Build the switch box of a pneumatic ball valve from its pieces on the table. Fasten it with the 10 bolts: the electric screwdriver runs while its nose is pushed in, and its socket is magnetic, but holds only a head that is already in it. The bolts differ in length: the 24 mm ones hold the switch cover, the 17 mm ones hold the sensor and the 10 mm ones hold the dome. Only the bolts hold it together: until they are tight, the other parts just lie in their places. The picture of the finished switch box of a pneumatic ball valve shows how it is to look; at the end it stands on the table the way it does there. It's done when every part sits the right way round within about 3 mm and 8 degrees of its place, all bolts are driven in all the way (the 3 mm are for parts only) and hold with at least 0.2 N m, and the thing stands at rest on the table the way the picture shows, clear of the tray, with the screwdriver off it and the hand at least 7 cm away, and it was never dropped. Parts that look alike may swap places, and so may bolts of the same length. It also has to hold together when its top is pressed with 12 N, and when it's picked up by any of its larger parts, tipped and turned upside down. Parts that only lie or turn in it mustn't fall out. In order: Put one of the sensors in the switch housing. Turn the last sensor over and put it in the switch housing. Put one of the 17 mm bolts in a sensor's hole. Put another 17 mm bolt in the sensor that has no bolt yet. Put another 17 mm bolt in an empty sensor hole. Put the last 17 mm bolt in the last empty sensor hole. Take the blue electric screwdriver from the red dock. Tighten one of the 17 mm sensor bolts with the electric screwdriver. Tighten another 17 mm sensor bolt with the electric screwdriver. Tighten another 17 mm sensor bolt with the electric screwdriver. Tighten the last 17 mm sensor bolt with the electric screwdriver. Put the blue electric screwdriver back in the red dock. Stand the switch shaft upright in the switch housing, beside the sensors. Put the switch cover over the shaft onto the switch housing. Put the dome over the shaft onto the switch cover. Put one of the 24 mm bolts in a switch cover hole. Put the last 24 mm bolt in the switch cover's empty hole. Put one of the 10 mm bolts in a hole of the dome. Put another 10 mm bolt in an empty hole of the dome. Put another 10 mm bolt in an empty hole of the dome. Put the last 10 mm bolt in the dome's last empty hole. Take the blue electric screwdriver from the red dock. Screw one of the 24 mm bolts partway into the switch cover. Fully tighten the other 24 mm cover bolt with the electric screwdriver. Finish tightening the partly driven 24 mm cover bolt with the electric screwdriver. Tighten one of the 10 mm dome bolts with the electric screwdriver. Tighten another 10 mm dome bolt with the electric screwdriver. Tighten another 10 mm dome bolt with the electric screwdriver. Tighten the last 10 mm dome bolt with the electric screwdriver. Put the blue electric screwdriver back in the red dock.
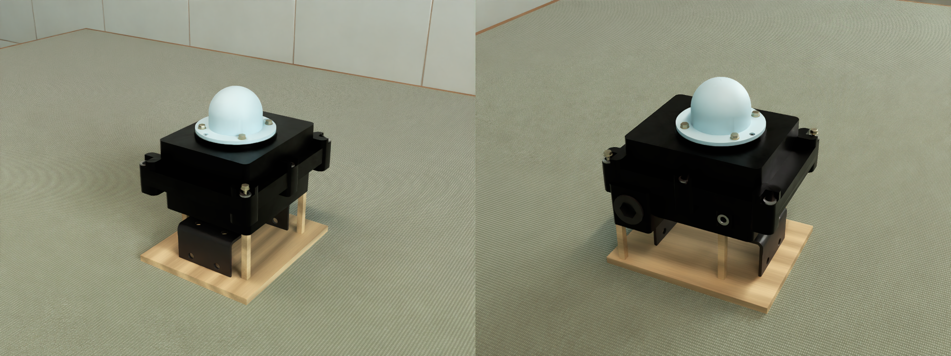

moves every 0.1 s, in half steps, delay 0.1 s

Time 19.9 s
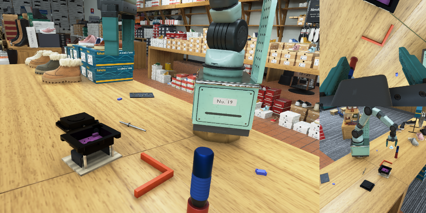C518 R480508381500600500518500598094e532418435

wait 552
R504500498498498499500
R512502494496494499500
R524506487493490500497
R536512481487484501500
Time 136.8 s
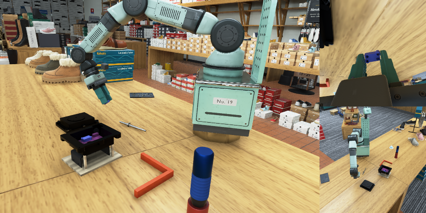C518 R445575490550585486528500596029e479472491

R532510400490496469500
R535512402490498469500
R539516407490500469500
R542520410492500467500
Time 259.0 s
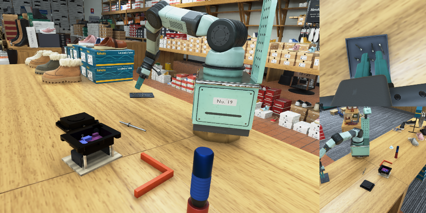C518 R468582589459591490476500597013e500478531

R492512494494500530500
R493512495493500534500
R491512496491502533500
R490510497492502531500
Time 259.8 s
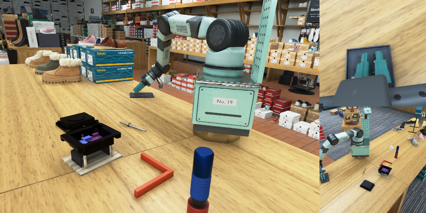C518 R465587587428568483477500597013e513486543

R497508498
R498506499
hold
hold
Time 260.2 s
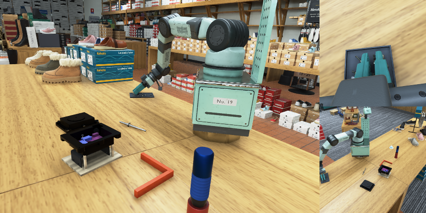C518 R464589587426565483477500597013e514489544

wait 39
R500502500
hold
R500504500
R498504499
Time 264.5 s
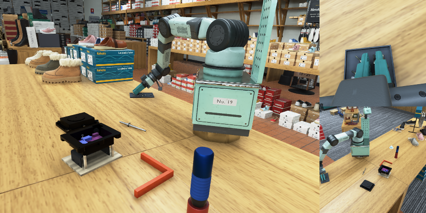C518 R464589587426565483477500597013e514489544

R498504499
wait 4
R500502500500500500497
hold
hold
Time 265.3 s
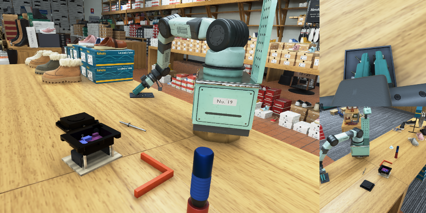C518 R464589587426565483477500597013e514489545

R500502500500500500497
hold
R500500500500500500497
hold
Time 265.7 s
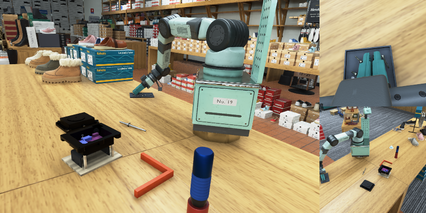C518 R464589587426564482477500597007e514489545

R500502500
hold
hold
hold
hold
R500500500
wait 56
R500496500
R498490499498502499500
R496482495
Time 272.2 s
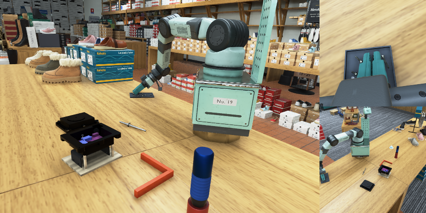C518 R464589587426564483477500597006e514489545

R488476489496506499500
R481474479490512500500
R469472468486518500500
R459476458481522499500
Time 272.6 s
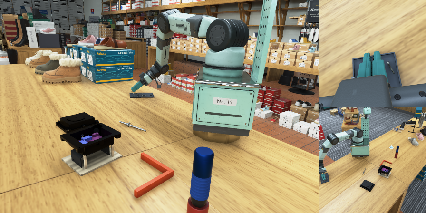C518 R461584584425564484484505599006e513484543

R453478452478524499500
R452478444477526498500
R455480443477528498500
R452482439477528498500
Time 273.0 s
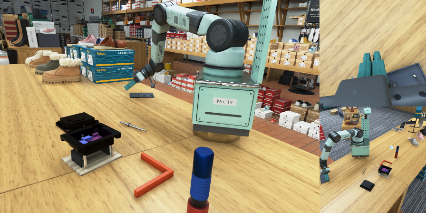C518 R451579573423563488502520598006e508475537

R455484439477528498500
R455482436475528497500e475466460
R458484435475528497500
R455484432477528498500
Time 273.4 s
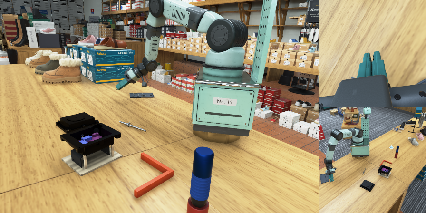C518 R441575560422562494522537590006e503467529

R461484431477528498500
R463484427477526498500
R466486424477526498500
R464486423477528498500
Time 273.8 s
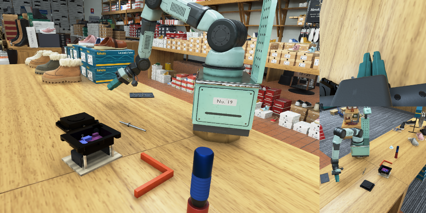C518 R433572544422563499540551576006e499460521

R466486420475528497500
R471488420475528497500e478476445
R471486416476528500500
R474488415477528498500
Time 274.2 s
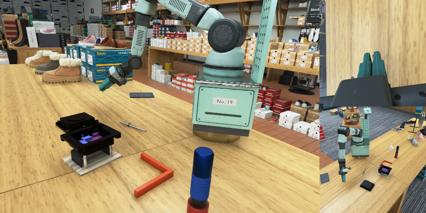C518 R427569530424565503554561558006e495455511

R477488418477526498500
R480488414476526500500
R483488414476528500500
R487488412477528498500
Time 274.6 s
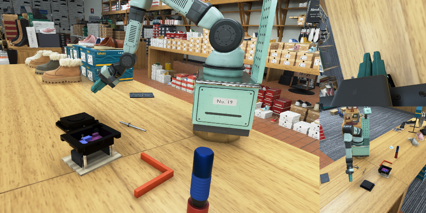C518 R422567509425566507565569532006e492451499

R489488409476528500500
R494490415477528501500e490486434
R497490414476526500500
R499492411476526500500
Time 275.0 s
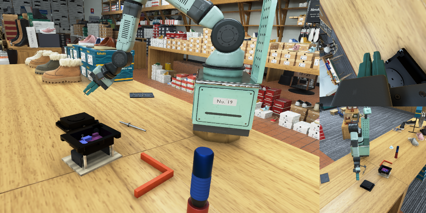C518 R420564490428568511569572505006e489447486

R501492415476528500500
R504494415476526500500
R508494420474526501500
R511496419474526501500
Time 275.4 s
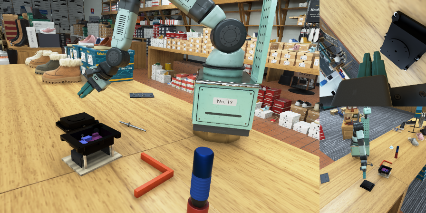C518 R421563472430570512567571478006e489445475

R514496419476528500500
R514494422476526500500
R514494424474526501500e505494455
R519496425476526500500
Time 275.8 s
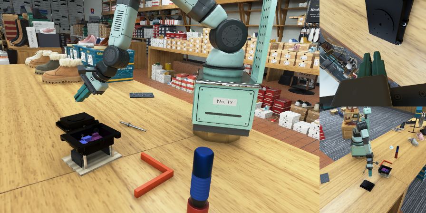C518 R424562457432572512561565456006e490443465

R521498426476526500500
R522498427474526499500
R525500430474526499500
R526500433474526499500
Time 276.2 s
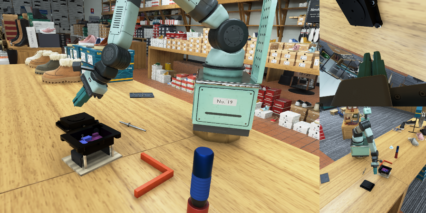C518 R428561442435575512550555433006e491442457

R528500434476526500500
R529500435474526499500
R532500434475526497500
R531500439475526497500
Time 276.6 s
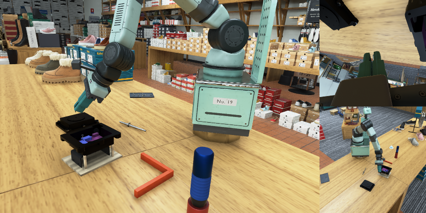C518 R435561426438578509534538414006e492443452

R533502440475526497500
R536504439475526497500
R536504442475526497500
R537504445473526496500
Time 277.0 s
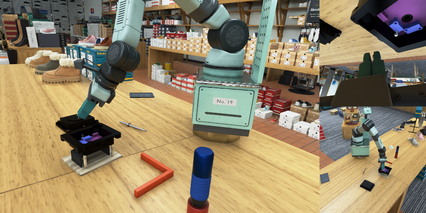C518 R442561413441581507517520404006e492443448

R536508449476524495500
R531512456481522496500
R525518464483516496500
R516522477490510497500
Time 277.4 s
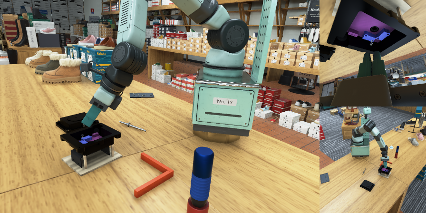C518 R450563403445583503500504400006e492445445

R509524487493506500500
R505524493
R501520498
R500516500
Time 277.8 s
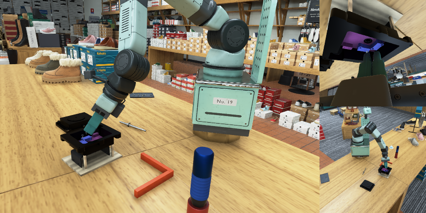C518 R452568400445584502496499400006e490450443

hold
R500504500
hold
hold
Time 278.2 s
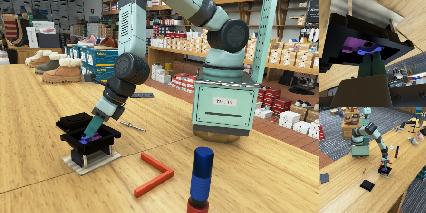C518 R451570400445584502496499400006e489451442

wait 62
R497500500503500500500
R494502501
R493504500506500499500
R492506501508500499500
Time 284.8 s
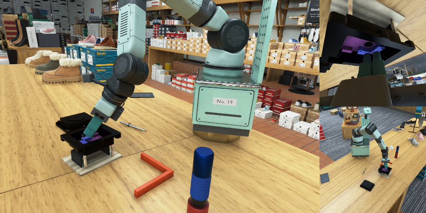C518 R451570400446584503496501400006e489452442

R490506500510500500500
R492506501507500500500
R493506500506500499500
R497506500504500501500
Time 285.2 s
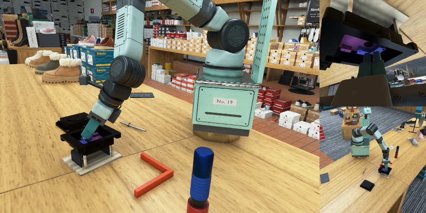C518 R449571401446584508496507400006e488453440

R500506500
R500506500
hold
R500502500
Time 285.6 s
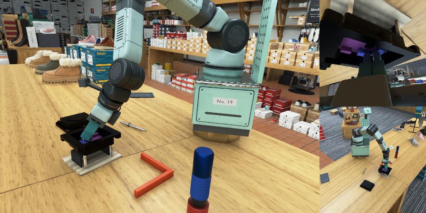C518 R449573401446583509496509400006e488455438

R500502500
R500502500
hold
R500502500
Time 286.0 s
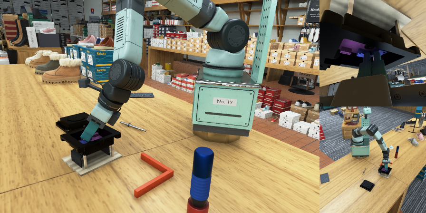C518 R449573401446583509496508400006e488455438

hold
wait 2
R500502500
hold
hold
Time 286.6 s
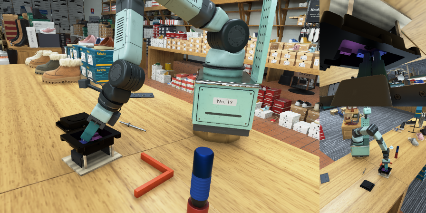C518 R449573401446583509496508400006e488455438

hold
R500502500
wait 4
Re510492483
hold
hold
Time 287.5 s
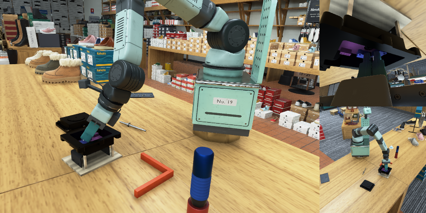C518 R449574401446583509496508400006e489455437

hold
hold
hold
hold
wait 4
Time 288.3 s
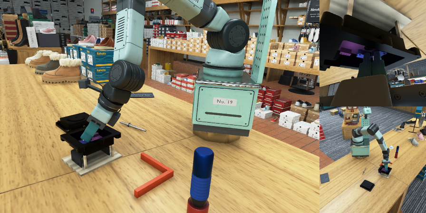C518 R449574401445583509496508400006e489454436

hold
hold
hold
hold
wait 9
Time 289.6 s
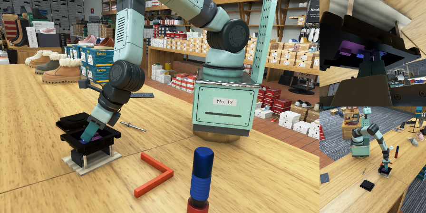C518 R449574401445583509496508400006e489454436

hold
hold
hold
hold
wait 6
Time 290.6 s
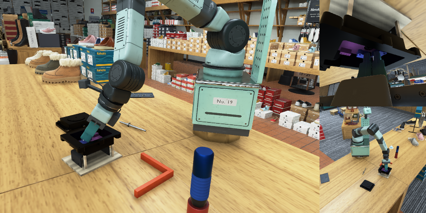C518 R449574401445583509496508400006e489454436

hold
hold
hold
hold
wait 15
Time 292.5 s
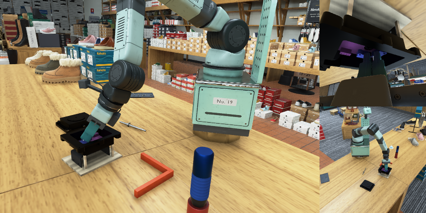C518 R449574401445583509496508400006e489454436

hold
hold
hold
hold
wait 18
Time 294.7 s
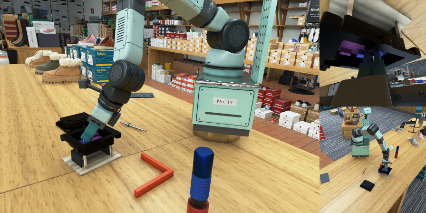C518 R449574401445583509496508400006e489454436

hold
hold
hold
hold
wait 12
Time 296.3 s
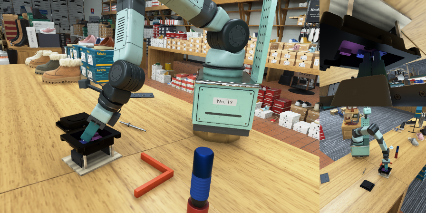C518 R449574401445583509496508400006e489454436

hold
R500500500
hold
hold
